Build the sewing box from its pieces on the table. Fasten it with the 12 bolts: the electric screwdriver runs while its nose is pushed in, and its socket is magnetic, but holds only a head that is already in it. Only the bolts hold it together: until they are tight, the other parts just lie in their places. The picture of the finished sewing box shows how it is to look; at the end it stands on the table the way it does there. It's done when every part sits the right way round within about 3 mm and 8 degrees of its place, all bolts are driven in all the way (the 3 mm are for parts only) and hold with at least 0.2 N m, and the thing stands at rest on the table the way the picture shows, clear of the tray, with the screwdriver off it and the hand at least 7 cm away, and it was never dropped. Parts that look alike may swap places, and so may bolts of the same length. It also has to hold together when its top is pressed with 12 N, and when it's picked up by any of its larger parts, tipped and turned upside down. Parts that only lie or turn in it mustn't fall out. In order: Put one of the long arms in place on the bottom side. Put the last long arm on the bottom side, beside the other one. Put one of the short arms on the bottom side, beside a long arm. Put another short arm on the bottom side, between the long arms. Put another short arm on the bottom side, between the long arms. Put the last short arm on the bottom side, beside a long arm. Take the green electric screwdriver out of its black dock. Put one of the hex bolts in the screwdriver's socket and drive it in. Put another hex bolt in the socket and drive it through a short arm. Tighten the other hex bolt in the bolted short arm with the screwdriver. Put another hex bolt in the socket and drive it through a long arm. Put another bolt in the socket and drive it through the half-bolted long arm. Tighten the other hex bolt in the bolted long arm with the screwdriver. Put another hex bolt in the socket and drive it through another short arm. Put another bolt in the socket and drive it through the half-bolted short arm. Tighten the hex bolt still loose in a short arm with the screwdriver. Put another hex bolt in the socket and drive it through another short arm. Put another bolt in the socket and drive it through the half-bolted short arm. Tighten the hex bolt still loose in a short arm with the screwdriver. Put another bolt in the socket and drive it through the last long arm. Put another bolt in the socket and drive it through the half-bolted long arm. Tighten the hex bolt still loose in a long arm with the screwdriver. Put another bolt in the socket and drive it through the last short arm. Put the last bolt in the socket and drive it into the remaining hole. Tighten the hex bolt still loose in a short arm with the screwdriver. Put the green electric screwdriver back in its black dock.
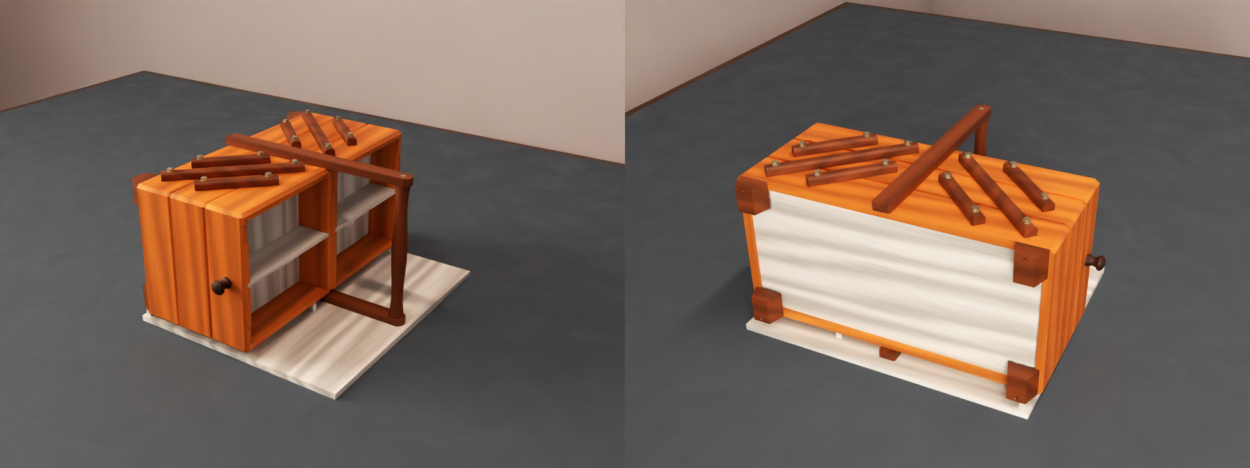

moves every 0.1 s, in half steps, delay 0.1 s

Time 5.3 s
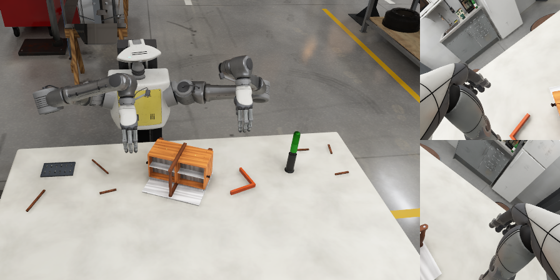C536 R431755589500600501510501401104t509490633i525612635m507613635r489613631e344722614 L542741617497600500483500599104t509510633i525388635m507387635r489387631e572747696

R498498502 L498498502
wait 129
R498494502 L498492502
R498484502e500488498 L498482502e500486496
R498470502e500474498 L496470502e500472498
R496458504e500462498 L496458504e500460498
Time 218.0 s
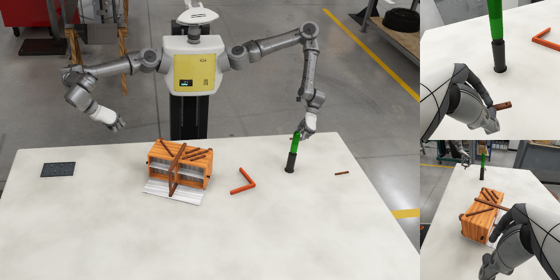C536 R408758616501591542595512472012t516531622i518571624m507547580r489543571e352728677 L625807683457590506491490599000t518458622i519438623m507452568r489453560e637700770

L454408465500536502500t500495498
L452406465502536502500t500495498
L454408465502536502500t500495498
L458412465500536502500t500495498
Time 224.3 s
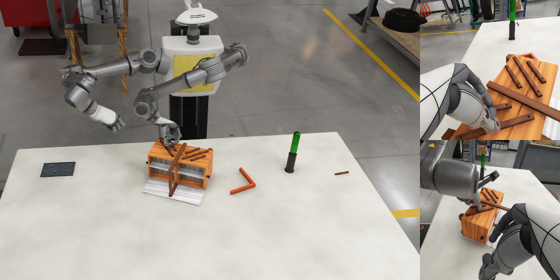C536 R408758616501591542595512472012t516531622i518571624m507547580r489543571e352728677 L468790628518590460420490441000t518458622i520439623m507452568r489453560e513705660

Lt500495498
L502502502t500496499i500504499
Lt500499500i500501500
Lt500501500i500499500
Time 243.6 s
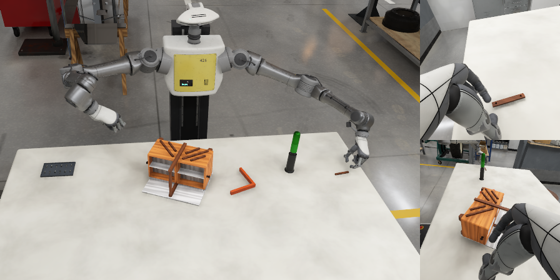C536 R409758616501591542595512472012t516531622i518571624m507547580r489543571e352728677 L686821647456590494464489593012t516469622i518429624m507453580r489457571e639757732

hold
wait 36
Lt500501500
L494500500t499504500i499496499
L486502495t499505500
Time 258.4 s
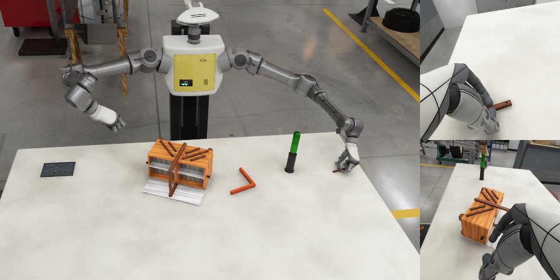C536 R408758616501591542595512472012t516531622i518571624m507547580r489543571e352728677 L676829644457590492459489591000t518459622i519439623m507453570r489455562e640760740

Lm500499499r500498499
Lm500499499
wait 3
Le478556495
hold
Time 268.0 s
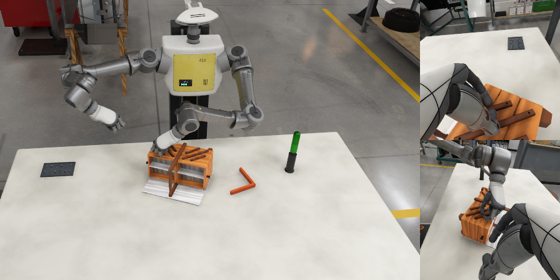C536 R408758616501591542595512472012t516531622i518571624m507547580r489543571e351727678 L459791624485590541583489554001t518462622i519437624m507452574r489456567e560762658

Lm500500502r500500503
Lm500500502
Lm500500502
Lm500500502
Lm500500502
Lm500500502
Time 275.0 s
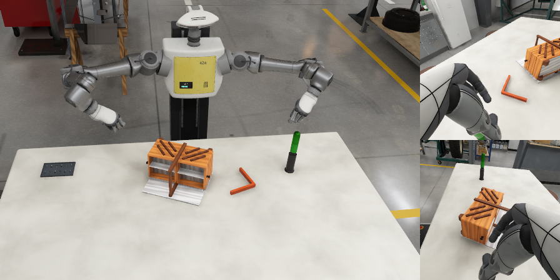C536 R408758616501591542595512471012t516531622i518571624m507547580r489543571e352728677 L604757648462590522531490594012t516469622i518430624m507453580r489456571e644737740

hold
hold
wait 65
Lt500501501i500498501m500500501
Lt498506506i500490507m499500509r500501504
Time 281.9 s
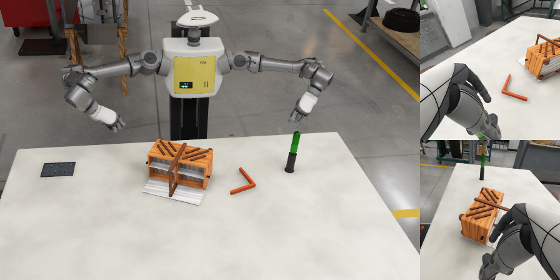C536 R408758616501591542595512472012t516531622i518571624m507547580r489543571e352728677 L604757648462590522531489594012t516469622i518429624m507453580r489456571e644737740

Lt496520512i501476512m498493531r499500524
Lt494533511i504466510m498464550r498474553
Lt494534504i506473504m500440544r498444555
Li506486500m501444524r500432534
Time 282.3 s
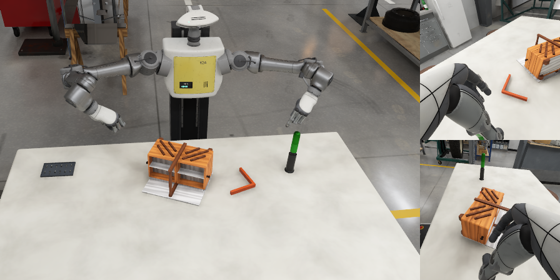C536 R408758616501591542595512472012t516531622i518571624m507547580r489543571e352728677 L604757648462590523531489594087t510504635i522392636m505409634r487421630e644737740

Li504493498m502469505r501458509
Lm501487500r501481498
Lr501493499
Li500499500
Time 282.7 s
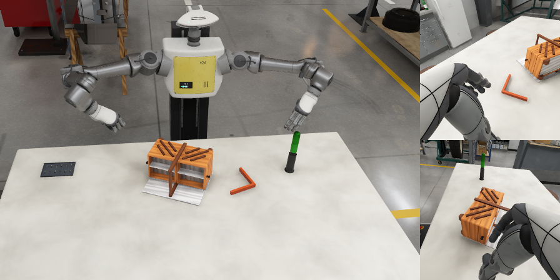C536 R408758616501591542595512472012t516531622i518571624m507547580r489543571e352728677 L604757648462590522531489594104t509510633i525387635m507388636r488390632e644737740

L502498498498498500500r500497500
L505500490494496500500
L507500480488492501500
L514498471480490501500
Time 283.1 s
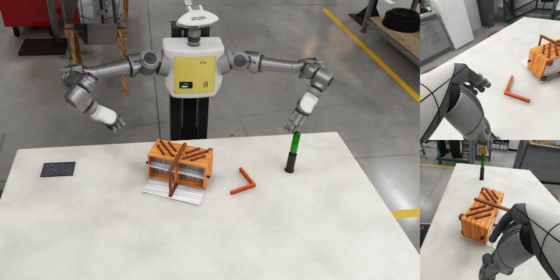C536 R408758616501591542595512472012t516531622i518571624m507547580r489543571e352728677 L605757645461591517528494596104t509510633i525388635m507387636r489387632e644738740

L521496459474488498500e500512506
L527494452468484498500
L534488446460482497500e501518514
L542482445454482497500
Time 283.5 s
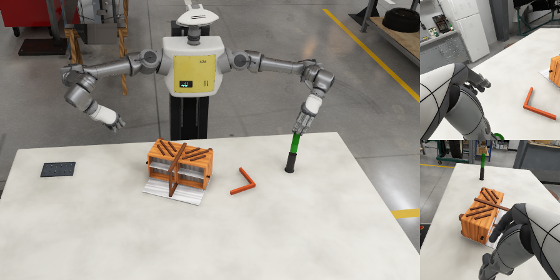C536 R408758616501591542595512472012t516531622i518571624m507547580r489543571e352729677 L611756633462592491518516597104t509510633i525388635m507387636r488387632e644741742

L548470445448482493500e499526520
L551460451443482490500e498522526
L553450463437482488500e498526530
L552442475433486484500e498532530
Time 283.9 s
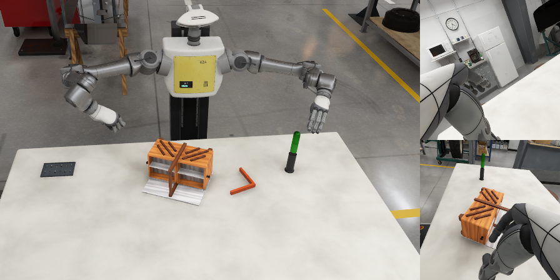C536 R408758616501591542595512472012t516531622i518571624m507547580r489543571e352728677 L625746617474579445508559581104t509510633i525388635m507387636r488387632e644746748

L547430489429490479500e498530532
L536424506429492477500e496532534
L522420528430496473500e494530536
L513422547428502465500
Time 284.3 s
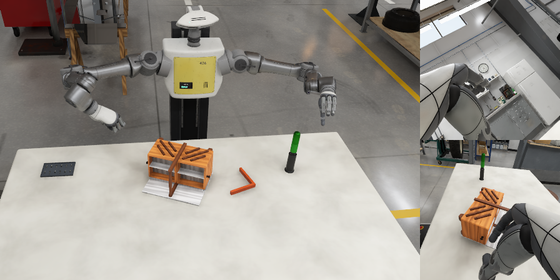C536 R408758616501591542595512471012t516531622i518571624m507547580r489543571e352728677 L633730616488550414517586547104t509510633i525388635m507387636r488387632e643751756

L510434559431504457500e494524536
L514448565437502452500
L516468565446502442500e498496532
L514488565452504433500
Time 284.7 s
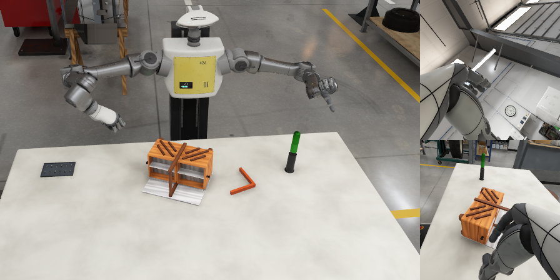C536 R408758616501591542595512471012t516531622i518571624m507547580r489543571e352729677 L638714629497504400557582502104t509510633i525388635m507387636r488387632e642753765

L506512563463508429500e500478524
L496532564471512430500
L488550563478518432500
L484562563486524437500e501472514
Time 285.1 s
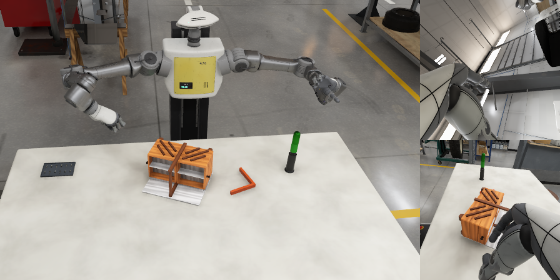C536 R408758616501591542595512471012t516531622i518571624m507547580r489543571e352729677 L636720643485488402589541481104t509510633i525388635m507387636r488387632e642748772

L484570563494526443500
L488574563499528450500
L492570562505528458500e500476504
L494564556506526464500
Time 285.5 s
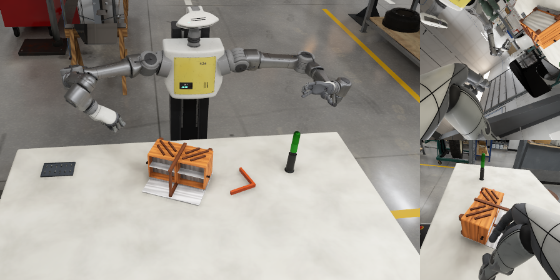C536 R408758616501591542595512471012t516531622i518571624m507547580r489543571e352728677 L632734655466495406593512466104t509510633i525388635m507387636r488387632e641744776

L497556550508524470500
L499546544509520479500
L500532534507514484500e502492500
L499520522505508490500
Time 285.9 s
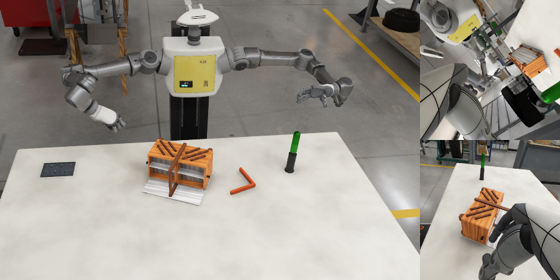C536 R409758616501591542595512472012t516531622i518571624m507547580r489543571e352729677 L631745664454506412588498453104t509510633i525388635m507387636r488387632e641741777

L499506510502504496500
L498498504502502498500
hold
hold
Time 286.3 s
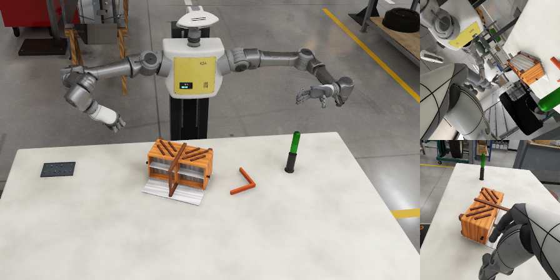C536 R409758616501591542595512471012t516531622i518571624m507547580r489543571e352729677 L631747665452509413588497452104t509510633i525388635m507387636r488387632e641741777

hold
L498500502
L498504502
L494516498
L489540489
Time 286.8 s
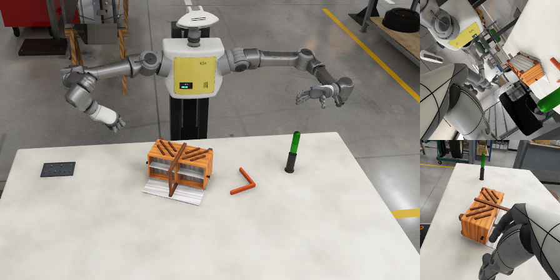C536 R408758616501591542595512472012t516531622i518571624m507547580r489543571e352729677 L631749665452509413588497452104t509510633i525388635m507387636r488387632e641742777

L485560481498502500500
L484572475
L484578473
L484580473
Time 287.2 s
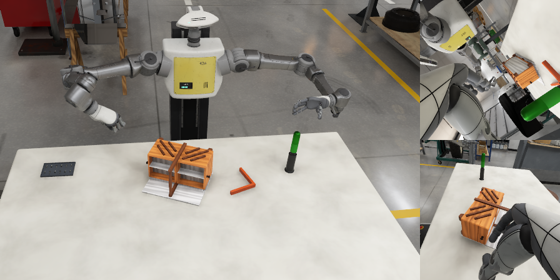C536 R409758616501591542595512472012t516531622i518571624m507547580r489543571e352729677 L627766658451508413587497451104t509510633i525388635m507387636r488387632e642750772

L486580475
L484578475
L481576477
L481572479
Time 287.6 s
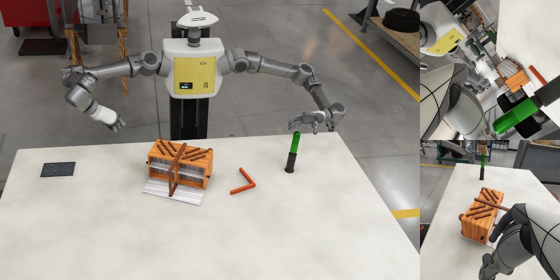C536 R409758616501591542595512472012t516531622i518571624m507547580r489543571e352729677 L624782653451507413587497451104t509510633i525388635m507387636r488387632e640762765

L485560483
L491538487
L496518494
hold
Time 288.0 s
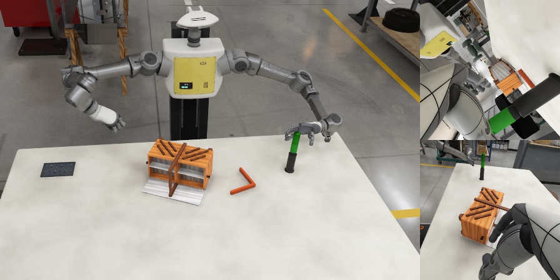C536 R409758616501591542595512472012t516531622i518571624m507547580r489543571e352729677 L622792650451508413587497451104t509510633i525388635m507387636r488387632e638768762

L498500502
hold
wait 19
L496502496
L491506485
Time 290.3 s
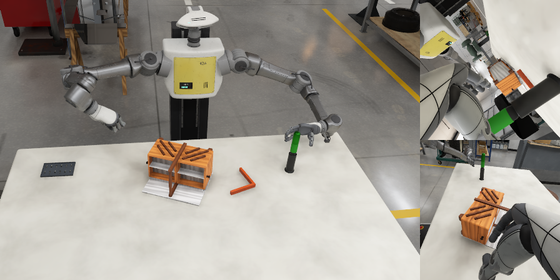C536 R408758616501591542595512472012t516531622i518571624m507547580r489543571e352729677 L622792650451508413587497451104t509510633i525388635m507387636r488387632e638769761

L484512471
L477518458
L473516452
L475508454
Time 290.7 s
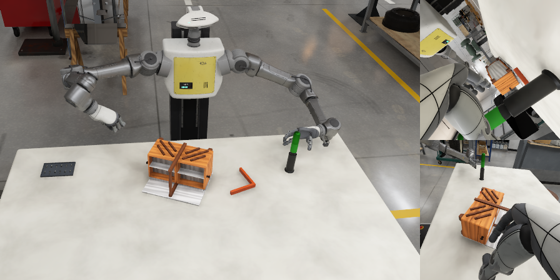C536 R408758616501591542595512472012t516531622i518571624m507547580r489543571e352729677 L617796640451508413587497451104t509510633i525388635m507387636r488387632e637774754

L475502456
L473498456
L471498458
L475498460
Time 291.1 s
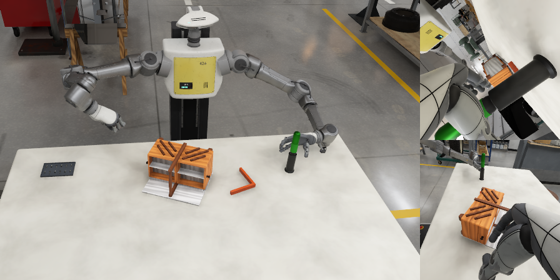C536 R408758616501591542595512472012t516531622i518571624m507547580r489543571e352729677 L612796630451508413587497451104t509510633i525388635m507387636r488387632e635777745

L480498469
L485498477
L489496481
L491496485
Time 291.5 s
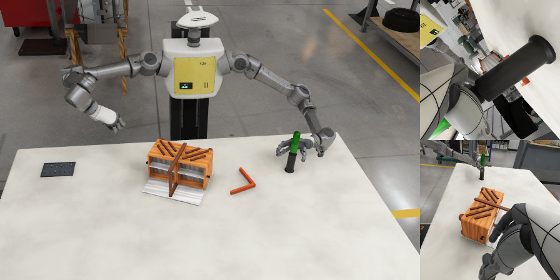C536 R408758616501591542595512472012t516531622i518571624m507547580r489543571e352729677 L608796624451508413587497451104t509510633i525388635m507387636r488387632e634778740

L493498489
L494500494
hold
hold
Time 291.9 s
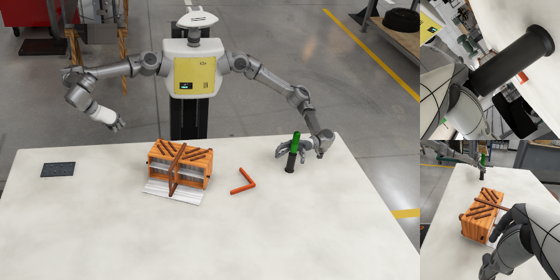C536 R408758616501591542595512472012t516531622i518571624m507547580r489543571e352729677 L607796622451508413587497451104t509510633i525388635m507387636r488387632e634779738

hold
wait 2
Lt501494502i499515503m500505500
Lt504472504i498550494m499528496r500518501
Lt510442495i497569464m499564468r500558485
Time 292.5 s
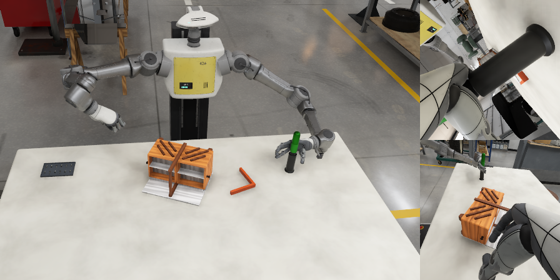C536 R408758616501591542595512472012t516531622i518571624m507547580r489543571e352729677 L607796622451508413587497451097t509507634i524397638m507390636r488387632e634779738

Lt512435483i498549435m499562444r500572453
Lt511447476i499516444m500536443r500551438
Lt505476485i500498471m500509468r501516448
Lt502490492i500496488m500500486
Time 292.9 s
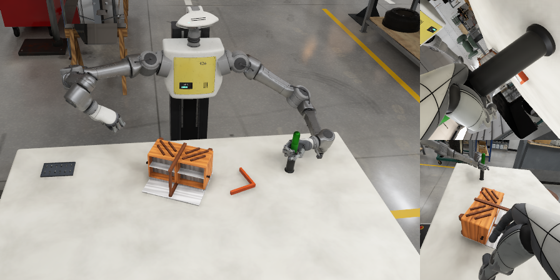C536 R408758616501591542595512471012t516531622i518571624m507547580r489543571e352729677 L607796622452508413587497451000t522438619i522457579m505457581r488462579e634779738

Lt502493493i500497489m500499489
Li500496488m501499489r500497490
L502498506t503490491i501495490m501498489r500495491
L502494506t502493495i501494489m500497490r500494490
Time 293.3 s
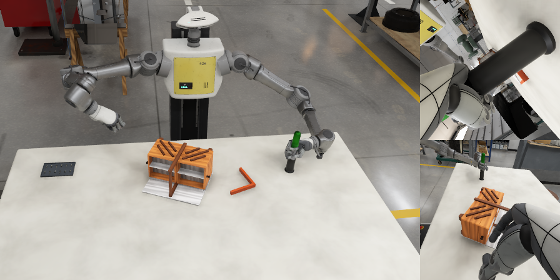C536 R408758616501591542595512471012t516531622i518571624m507547580r489543571e352729677 L607796621451508413587497451000t523436615i522458576m506459577r489464571e634779738

L502488506i501494489m500496489r500494490
L502478506t501494497i500494488m500495488r500493489
L502468506i500493488r500493489
L500462504i500493487m500495487r500492488
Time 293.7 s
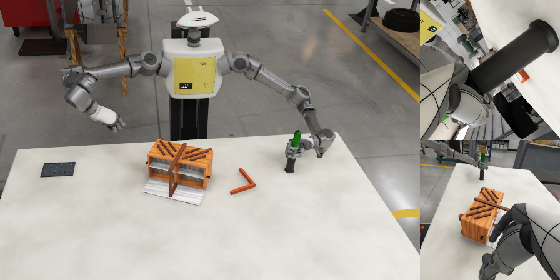C536 R409758616501591542595512472012t516531622i518571624m507547580r489543571e352729677 L607793622451508413587497451000t523435614i522458575m506459576r490464570e635777739

L498448504m500494487r499491488
L498426504502500498500m500493486r499490488e520458505
L498410506i500493487r499490488
L498400504m500493486
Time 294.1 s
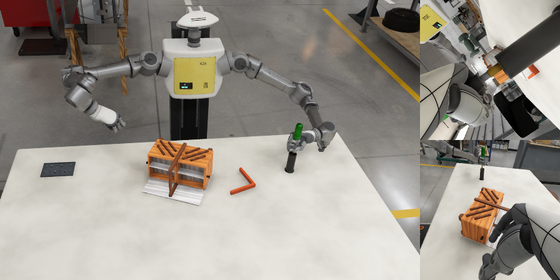C536 R409758616501591542595512472012t516531622i518571624m507547580r489543571e352729677 L607778623452509413587496451000t523435615i522458575m506460575r490464569e638769741

L500396502i500493486
L502398500m500493486
L502402500
L500402500m499492486
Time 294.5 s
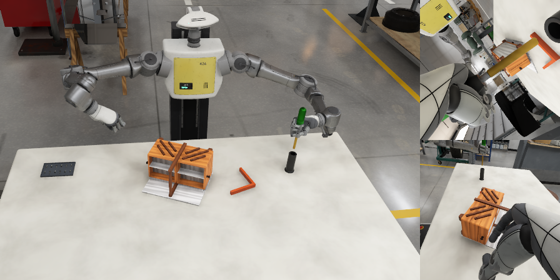C536 R408758616501591542595512472012t516531622i518571624m507547580r489543571e352729677 L607759622452509413587496451000t523436615i522459574m506460574r490464568e641759740

L498414502i500493486
L498440502
L500466502m500492486
hold
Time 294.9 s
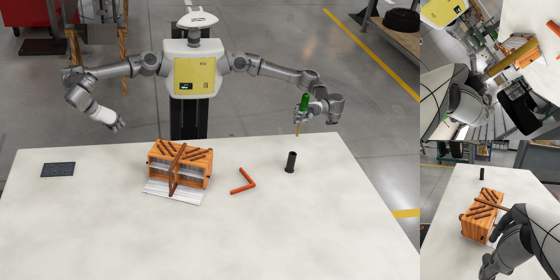C536 R408758616501591542595512472012t516531622i518571624m507547580r489543571e352729677 L607743622451509413587496451000t522436615i522459574m506460574r490464568e643752739

hold
hold
Li501493486
hold
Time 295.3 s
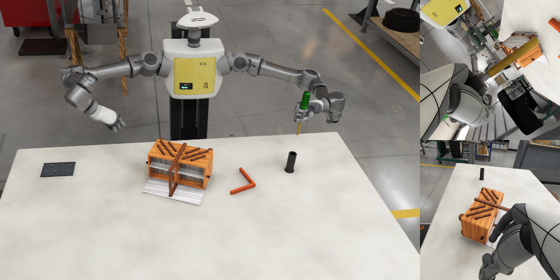C536 R409758616501591542595512472012t516531622i518571624m507547580r489543571e352729677 L607743622451508413587497451000t522436615i522459573m506460574r490465568e643753739

Lm500492486
hold
Li500493486
hold
hold
hold
hold
hold
Lr500489490
Li500493485
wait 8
Li499492486
Lr499489491
hold
hold
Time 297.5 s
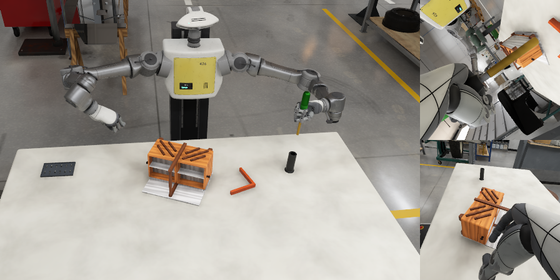C536 R409758616501591542595512472012t516531622i518571624m507547580r489543571e352729677 L607743622451508413587497451000t522437615i521459573m506460574r490464568e643753739

hold
hold
hold
Li500492486
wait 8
Li501492486
hold
B500499500
Lm500492487 B498493500
B494482500
Lr499490490 B491469500
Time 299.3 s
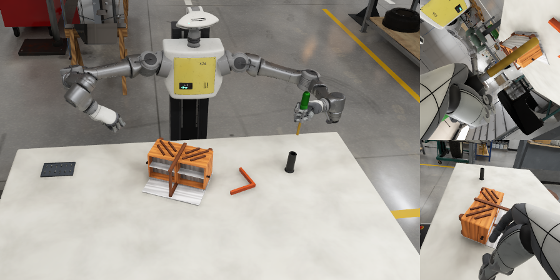C536 R407758616501591542595512472012t516531622i518571624m507547580r489543571e348729678 L606743622451508413587497451000t522437615i522459573m506460574r490464568e639753740

B488458500
B486450500
B484444500
B483441500
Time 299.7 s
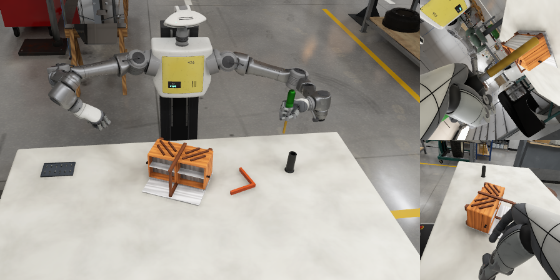C536 R386758619501591542595512471012t516531622i518571624m507547580r489543571e326729681 L585743625451508413587496451000t522437615i522459573m506460574r490465568e617752742

Li500492486 B483441500
B483443500
B485447500
B487455500
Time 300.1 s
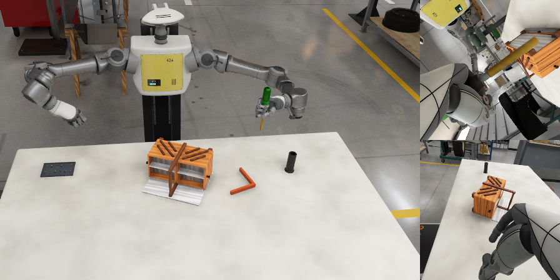C536 R357758623501591542595512472012t516531622i518571624m507547580r489543571e301729684 L556742629451508413587496451000t522437615i522459573m506460574r490465568e591753746

B490464500
L506500502502500500500 B493476500
Li500492487r499489490 B496488500
hold
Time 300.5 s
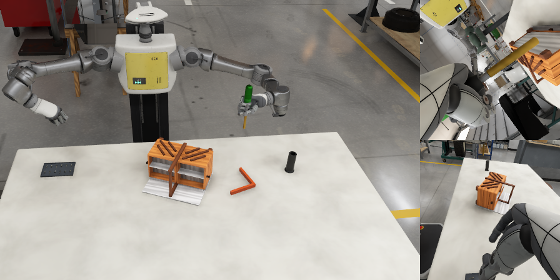C536 R345758625502591542595512471012t516531622i518571624m507547580r489543571e289729685 L544742630452509413587496451000t522437615i522459573m506460574r490464568e580753748

hold
hold
hold
hold
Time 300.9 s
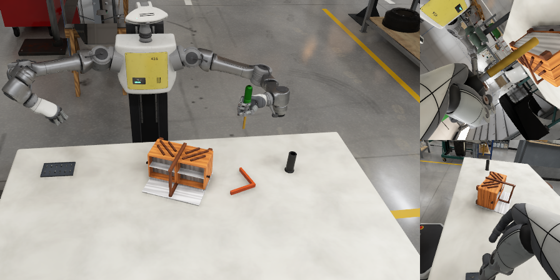C536 R346758625501591542595512472012t516531622i518571624m507547580r489543571e289729686 L545743630451508413587497451000t522436615i522459573m506460574r490464568e580752748

hold
hold
Lr500489490
hold
